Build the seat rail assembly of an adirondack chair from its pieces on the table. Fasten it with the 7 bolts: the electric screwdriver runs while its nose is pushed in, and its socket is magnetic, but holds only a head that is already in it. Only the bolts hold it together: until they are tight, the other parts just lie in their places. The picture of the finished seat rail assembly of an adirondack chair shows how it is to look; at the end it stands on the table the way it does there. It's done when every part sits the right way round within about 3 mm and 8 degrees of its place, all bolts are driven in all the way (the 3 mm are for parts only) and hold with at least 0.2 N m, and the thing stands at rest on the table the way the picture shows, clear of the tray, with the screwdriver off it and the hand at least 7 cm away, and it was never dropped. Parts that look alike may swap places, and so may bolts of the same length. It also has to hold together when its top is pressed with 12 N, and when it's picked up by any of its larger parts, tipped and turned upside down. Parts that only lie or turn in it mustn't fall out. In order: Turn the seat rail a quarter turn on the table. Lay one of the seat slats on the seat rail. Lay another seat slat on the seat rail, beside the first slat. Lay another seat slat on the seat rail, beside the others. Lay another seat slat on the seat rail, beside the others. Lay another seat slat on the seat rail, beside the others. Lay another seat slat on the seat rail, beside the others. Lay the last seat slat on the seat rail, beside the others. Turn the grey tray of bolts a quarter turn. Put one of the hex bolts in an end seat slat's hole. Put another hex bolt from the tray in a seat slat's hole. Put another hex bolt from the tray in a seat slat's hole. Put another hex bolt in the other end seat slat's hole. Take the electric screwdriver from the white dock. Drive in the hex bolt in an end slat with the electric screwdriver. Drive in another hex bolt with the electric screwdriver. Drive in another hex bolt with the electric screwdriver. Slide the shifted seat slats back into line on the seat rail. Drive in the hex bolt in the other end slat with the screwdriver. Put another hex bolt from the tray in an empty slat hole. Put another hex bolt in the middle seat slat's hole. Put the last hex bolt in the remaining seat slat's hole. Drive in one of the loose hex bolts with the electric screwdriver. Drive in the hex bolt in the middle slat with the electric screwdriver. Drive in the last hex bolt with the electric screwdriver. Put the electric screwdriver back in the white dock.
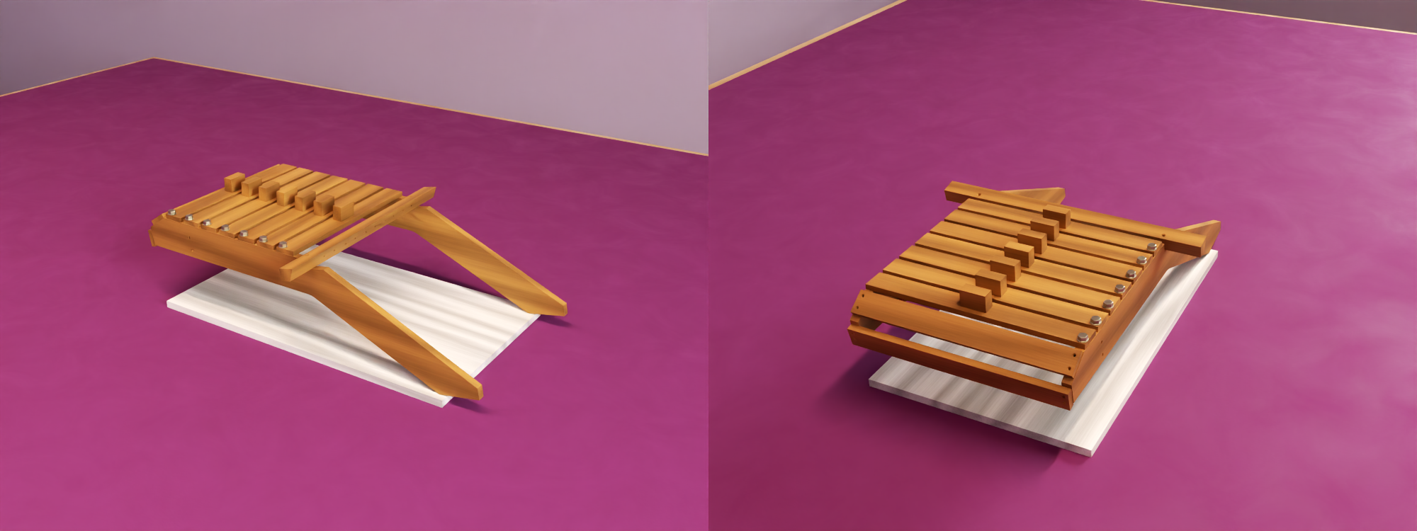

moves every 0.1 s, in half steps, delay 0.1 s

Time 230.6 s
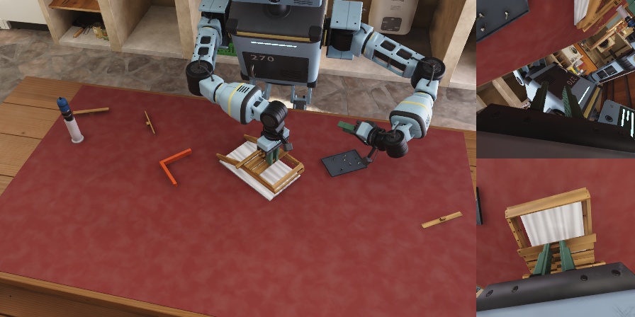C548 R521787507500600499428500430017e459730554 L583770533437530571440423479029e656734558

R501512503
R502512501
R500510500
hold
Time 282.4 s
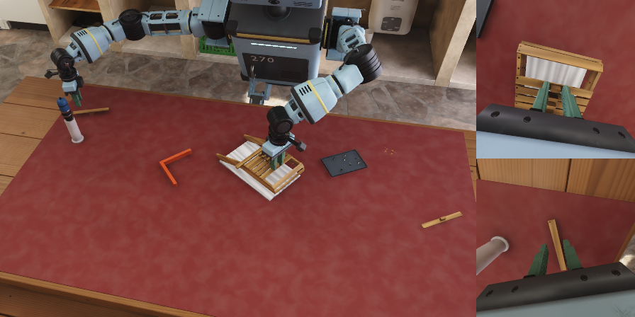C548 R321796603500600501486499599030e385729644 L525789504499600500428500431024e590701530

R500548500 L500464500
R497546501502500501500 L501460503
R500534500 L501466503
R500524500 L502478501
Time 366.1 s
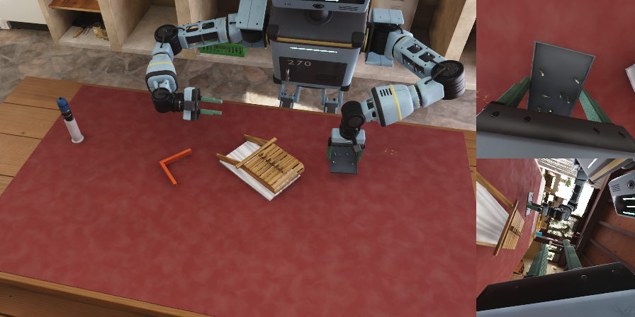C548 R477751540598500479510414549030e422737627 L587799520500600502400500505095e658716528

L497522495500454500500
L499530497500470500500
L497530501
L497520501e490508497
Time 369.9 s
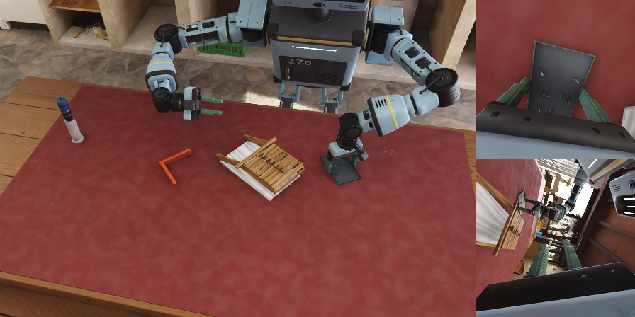C548 R477751540598500479511414549030e422737627 L586811519499600501405499469095e656723526

hold
hold
L504502501
L504490501
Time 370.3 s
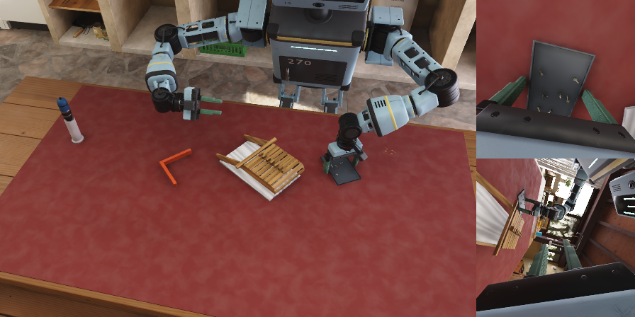C548 R477751540598500479511414549030e422737627 L586811519500600501405500469110e655723526

L502468501501500498500
L497440501
L497426501
L498424499e508456509
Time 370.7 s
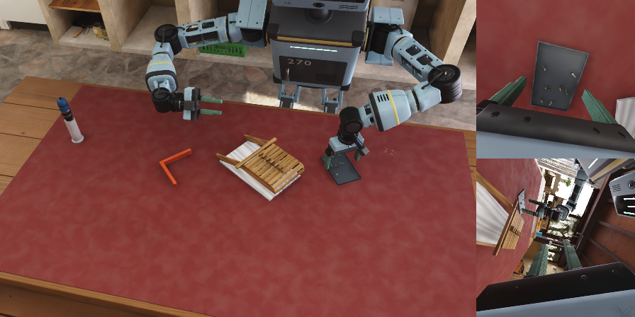C548 R477751540598500479510414549030e422737627 L586802519500600502405501470109e656719527

Re500500500 L498434499
L498450499e505472506
Re499508502 L501474503
L499482497e499486502
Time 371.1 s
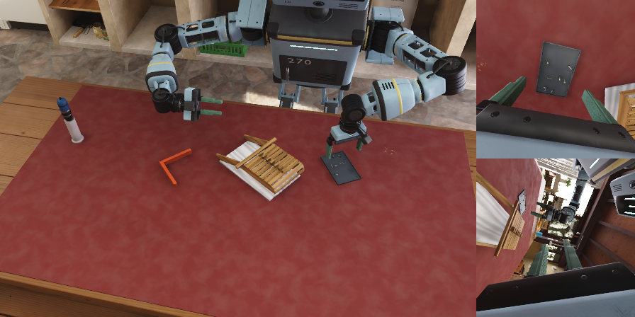C548 R477750540598500479510414549030e422736627 L586789519500600502405501470109e658713528

Re500506500 L501502503
hold
hold
hold
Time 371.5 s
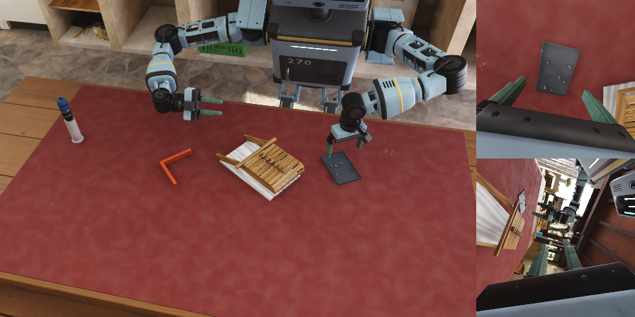C548 R477751540598500479510414549030e422737627 L586788519500600502405501470109e659712529

hold
R500494500e501508503 L502494501e510522501
R500480500e505516506 L502480501e520560502
R502470501e508520507 L503470499e520578504
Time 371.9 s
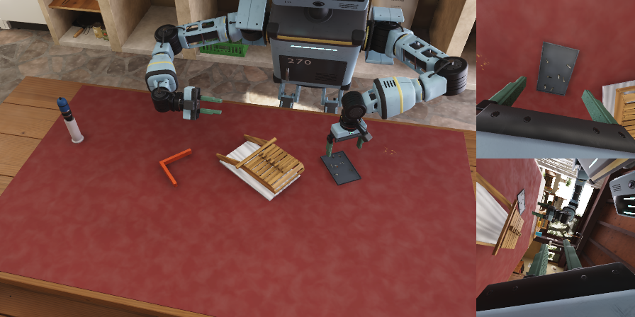C548 R477750540598500479511414549030e422737627 L586787519500600502405501470109e659713529

R502474501e511524504 L503474499e510574507
Re514536502 Le501572509
R498500499 L500502500e498552506
hold
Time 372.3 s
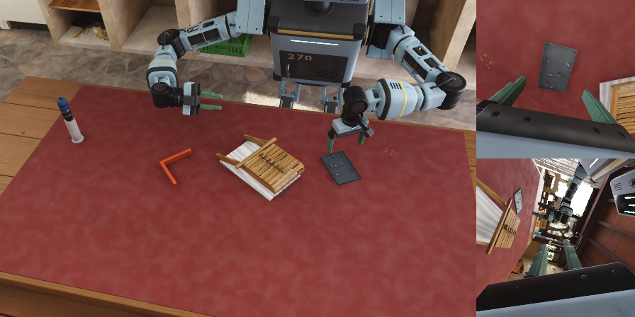C548 R477746540598500479511414549030e425743628 L586783519500600502405501470109e662729530

hold
R500498500
hold
hold
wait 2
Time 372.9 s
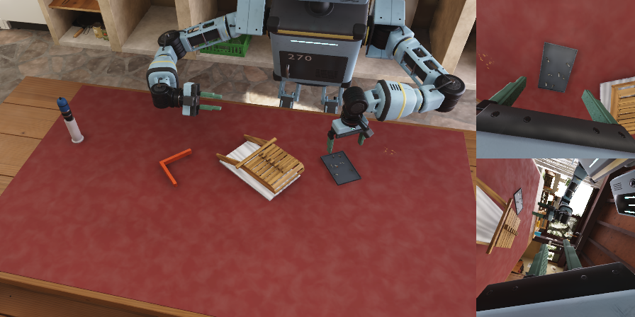C548 R477745540598500479511414549030e425744628 L586783519500600502405501470109e662732530

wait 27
L499502502502500501460
L496510505508504500460
L493518508515508498460
L492524512527514500460
L491528516537520501460
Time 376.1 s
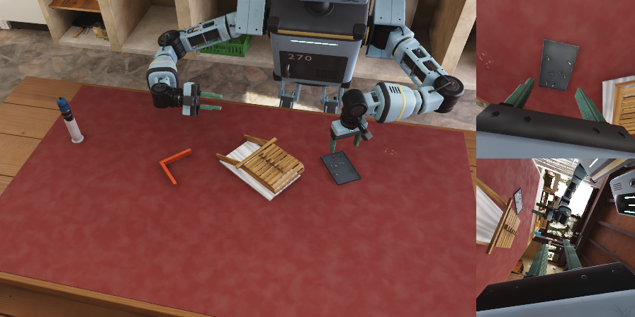C548 R477745540598500479511414549030e425744628 L585785520501600508404503473074e661733530

L490532518545522503460
L488532517546524506465
L489530515546522508500
L487528515544520507500
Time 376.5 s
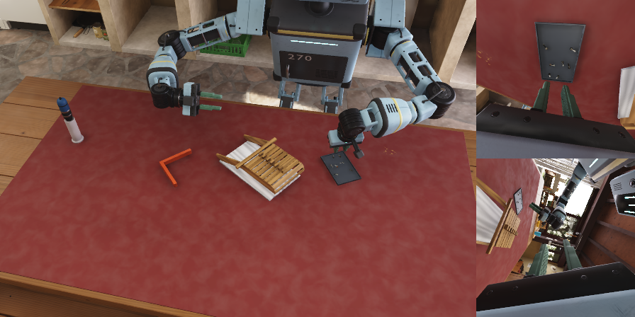C548 R477745540598500479511414549030e425744628 L583791523502592538401506490016e655739529

L492526512537516507500
L497526510529512507500
L498526506515506505500
L497524501504502501500
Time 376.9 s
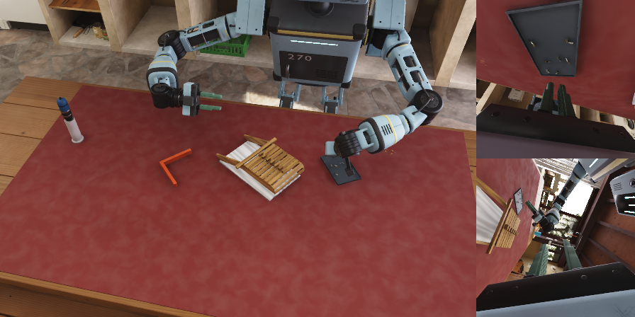C548 R477745540598500479511414549030e425744628 L581797526503578563400501504010e647746529

L500516500
hold
hold
hold
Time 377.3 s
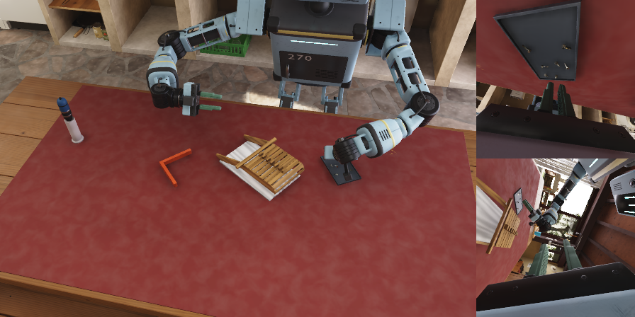C548 R477745540598500479511414549030e425744628 L581800526503577564400500505010e646748529

hold
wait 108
L499504504
L500512513500502500500
L500520519
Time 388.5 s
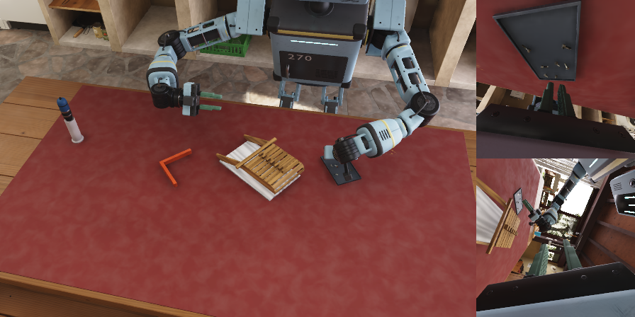C548 R477745540598500479511414549030e425744628 L581801527503577564400500505010e646748529

L502526521500502500500
L502524520
L502518515
L501512511
